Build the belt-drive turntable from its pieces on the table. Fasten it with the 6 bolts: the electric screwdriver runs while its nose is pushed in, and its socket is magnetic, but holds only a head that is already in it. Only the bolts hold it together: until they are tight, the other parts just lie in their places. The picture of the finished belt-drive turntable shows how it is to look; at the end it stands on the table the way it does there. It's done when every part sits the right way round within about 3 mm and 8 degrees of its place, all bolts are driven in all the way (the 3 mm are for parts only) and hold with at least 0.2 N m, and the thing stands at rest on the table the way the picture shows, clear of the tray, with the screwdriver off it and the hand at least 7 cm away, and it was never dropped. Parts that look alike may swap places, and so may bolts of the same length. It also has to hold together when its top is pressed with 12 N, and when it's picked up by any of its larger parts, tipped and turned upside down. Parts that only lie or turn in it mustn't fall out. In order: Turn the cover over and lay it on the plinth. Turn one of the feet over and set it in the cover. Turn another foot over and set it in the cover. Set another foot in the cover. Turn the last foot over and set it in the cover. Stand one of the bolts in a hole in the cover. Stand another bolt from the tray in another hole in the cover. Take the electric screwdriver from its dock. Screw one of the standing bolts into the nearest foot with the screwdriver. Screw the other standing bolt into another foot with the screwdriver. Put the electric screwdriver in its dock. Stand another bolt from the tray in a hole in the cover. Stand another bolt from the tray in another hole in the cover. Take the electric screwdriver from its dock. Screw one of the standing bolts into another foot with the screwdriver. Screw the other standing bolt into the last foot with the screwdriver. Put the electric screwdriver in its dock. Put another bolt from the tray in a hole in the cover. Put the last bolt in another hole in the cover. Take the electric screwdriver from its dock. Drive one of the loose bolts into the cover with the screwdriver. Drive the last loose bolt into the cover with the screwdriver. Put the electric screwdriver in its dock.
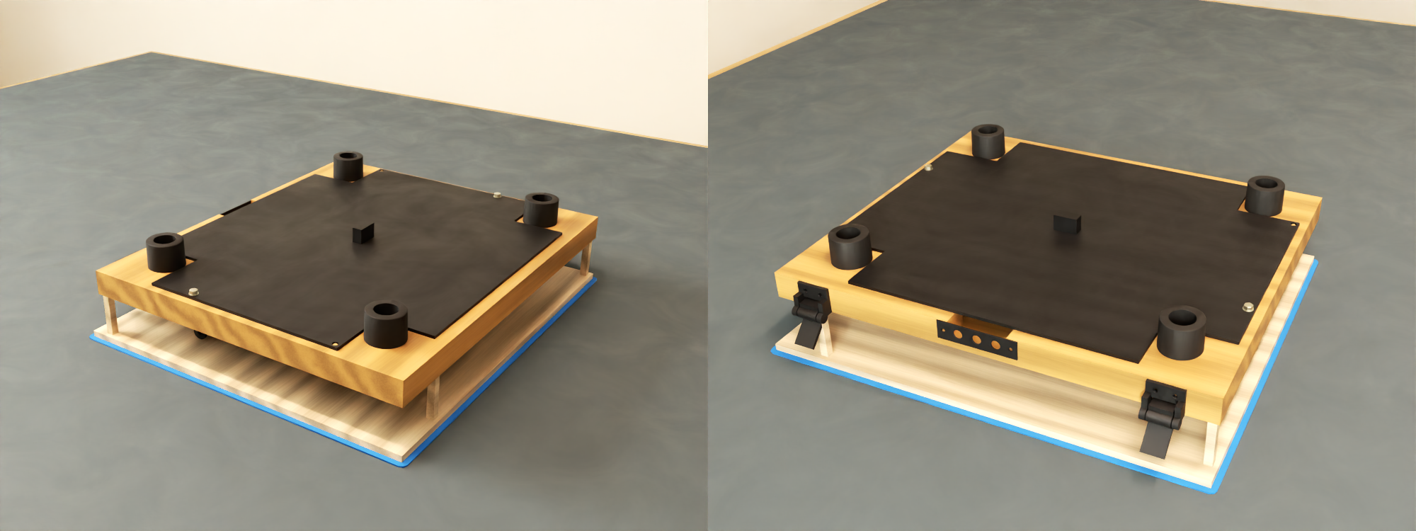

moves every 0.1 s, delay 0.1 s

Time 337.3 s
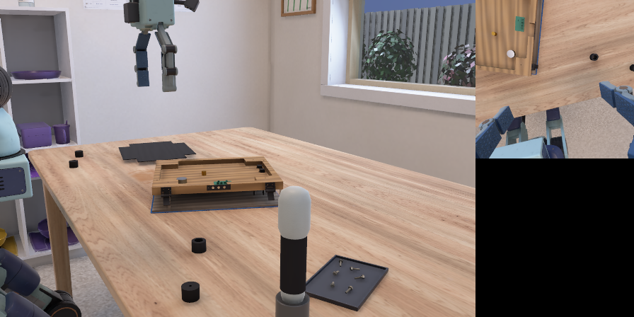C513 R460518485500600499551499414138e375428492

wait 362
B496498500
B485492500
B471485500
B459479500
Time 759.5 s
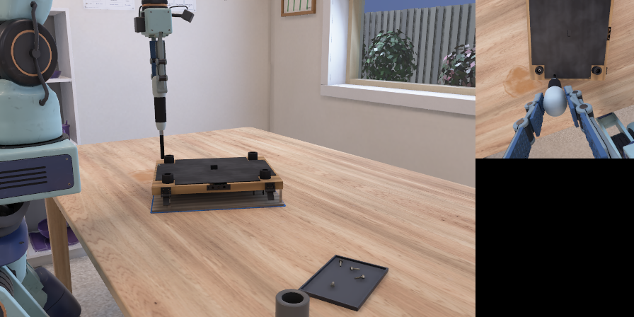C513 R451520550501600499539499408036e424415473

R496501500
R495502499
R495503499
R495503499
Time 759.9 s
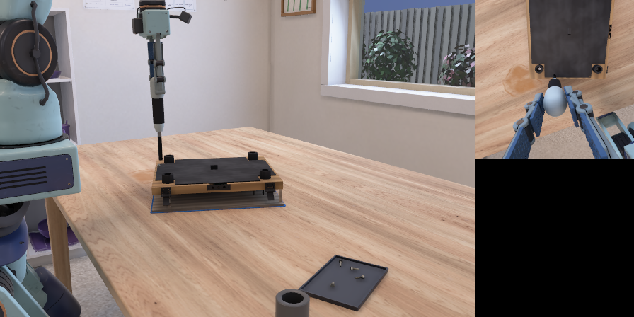C513 R449521550501600500539499408036e424415473

R496502499
R498502499
R499502499
R499502499
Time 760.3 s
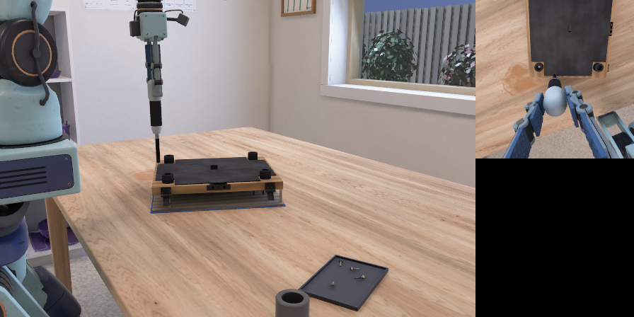C513 R448523549501600500539499408036e424415473

hold
R500500500
hold
R500500500
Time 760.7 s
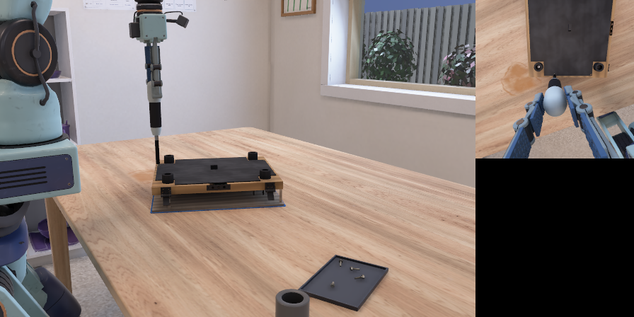C513 R447524549501600499539499408036e424415473

R500500500
R500501500
hold
R500499500
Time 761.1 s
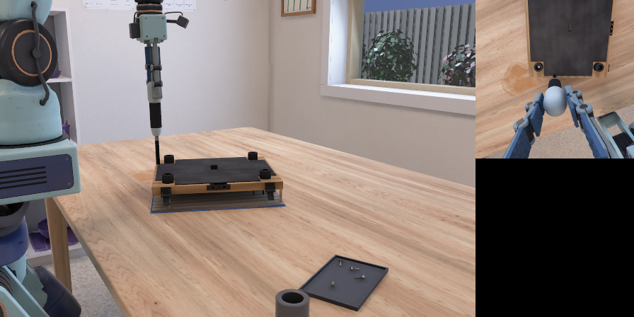C513 R447524549501600499539499408036e424415473

hold
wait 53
R501499499
R502500499
R503500500
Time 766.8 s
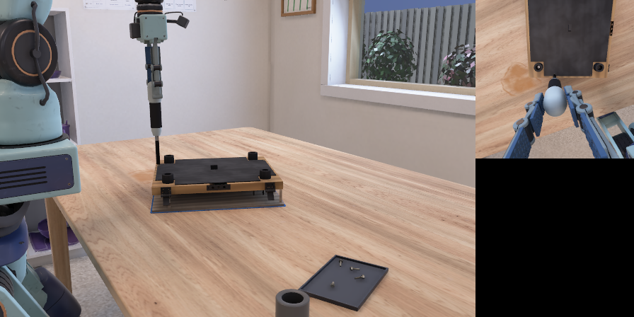C513 R448524549501600500539499408036e424415473

R502501501
R500500502
R498500501
R497500499
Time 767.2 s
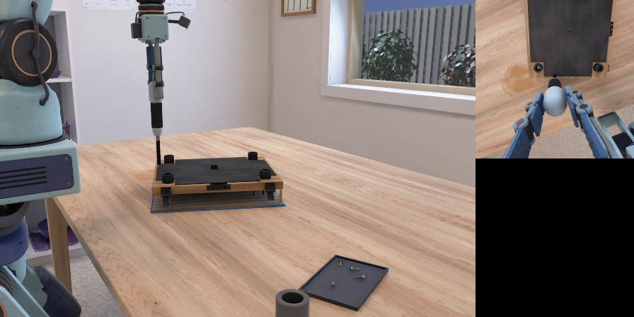C513 R448524549500600499539499408036e424416473

R498500498
R500500498
R502500498
R502500499
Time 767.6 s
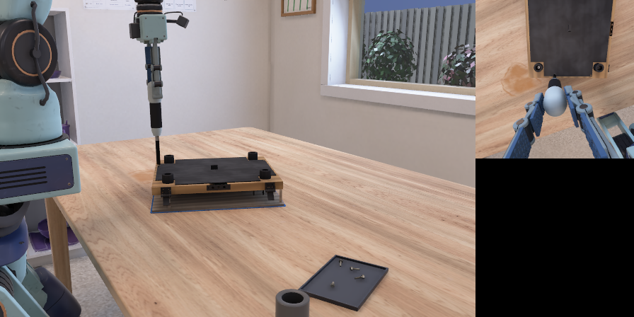C513 R448524549501600500539500408036e424415473

R502500501
hold
R500499501500498500500
R499499500500491499500
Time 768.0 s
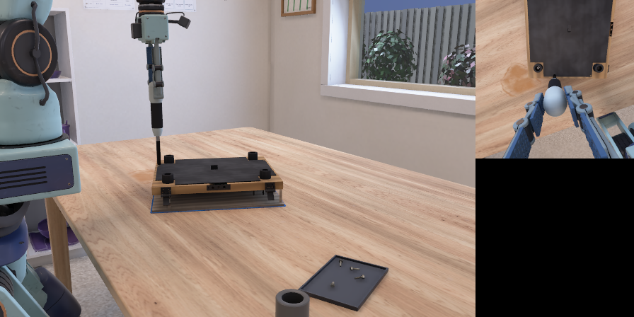C513 R448524549500600499540499408036e424416473

R499500500500485499500
R500500500500482500500
R500499500500481500500
R500499501500481500500
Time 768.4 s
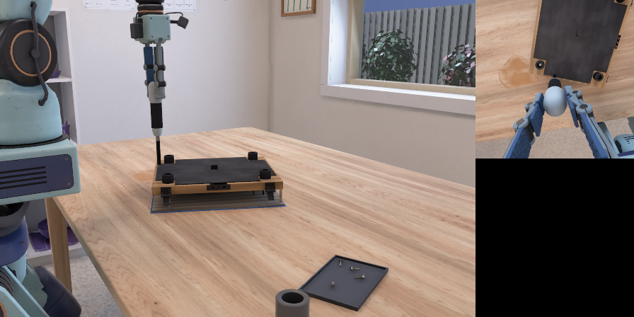C513 R448524549501600500560499420036e425415473

R500500501500483500500
R500500500500490500500
hold
hold
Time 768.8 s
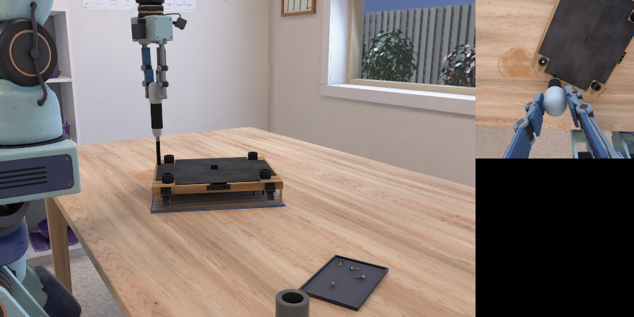C513 R448524549501600500575499433036e425416473

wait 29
R500498500
R500493500
R500488499
R502486494
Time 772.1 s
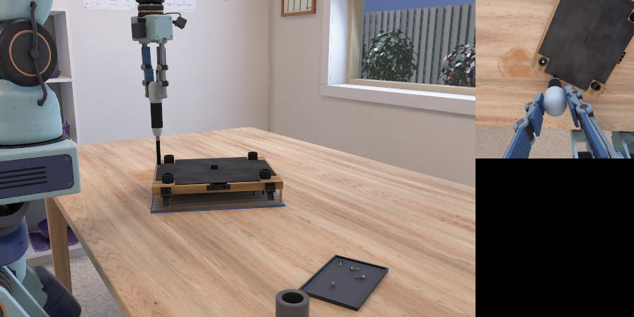C513 R448523549501600500574499433036e425415472

R504487488
R507489480
R509490472
R511491463499500500500
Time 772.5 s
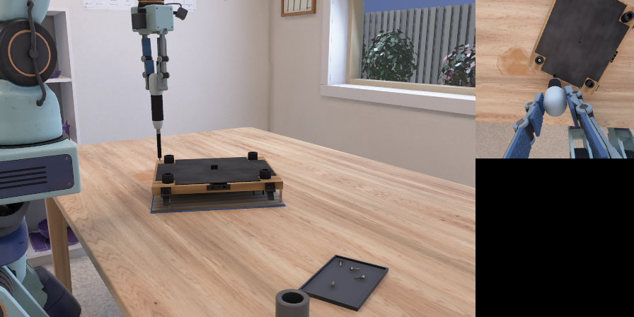C513 R450518544501600500574499433036e423413467

R512493458
R512495458
R511496463
R509498469
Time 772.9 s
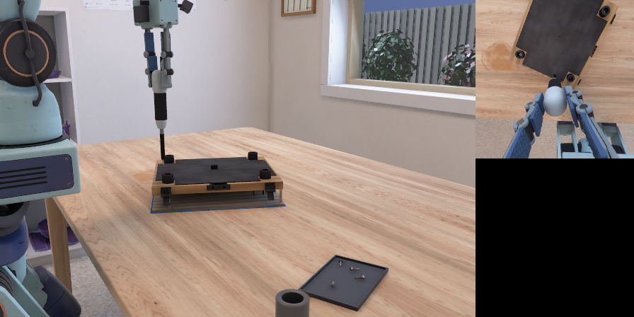C513 R455515527501600500574499433036e416410455

R507500475
R505503484
R504504491
hold
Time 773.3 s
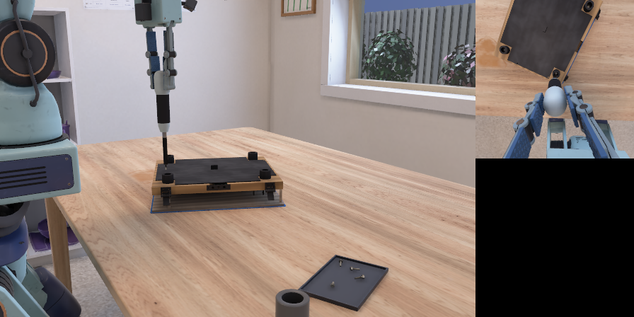C513 R458516516501600499574499433036e412409449

R501500499
hold
hold
hold
hold
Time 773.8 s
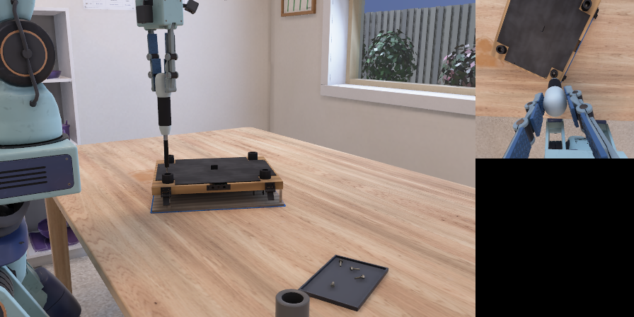C513 R459517515501600499574498433036e412409449

hold
hold
hold
hold
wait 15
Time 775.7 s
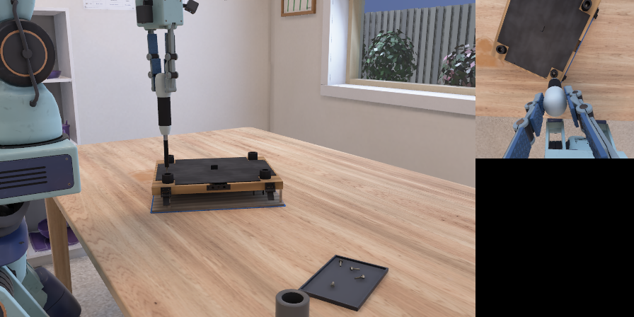C513 R459517515501600499574498433036e412409449

hold
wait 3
R500501502
R500503503
R501504502
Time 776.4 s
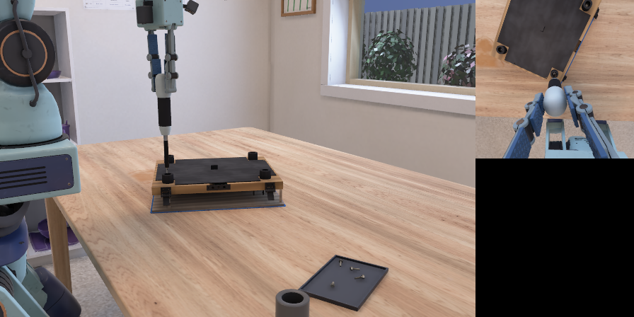C513 R459517515501600499574498433036e413410450

R501504500
R501504500
R500504500
R500503500
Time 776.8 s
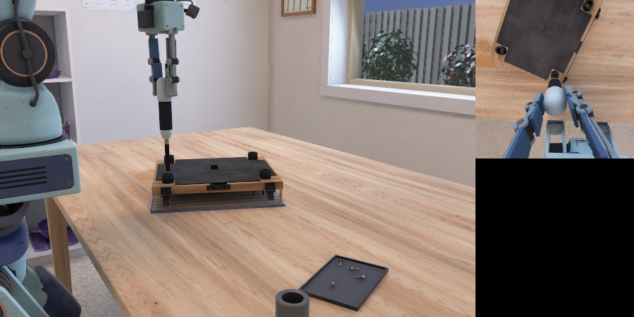C513 R459520516501600499574499433036e414410451

R499502500
R500501500
R500501500
hold
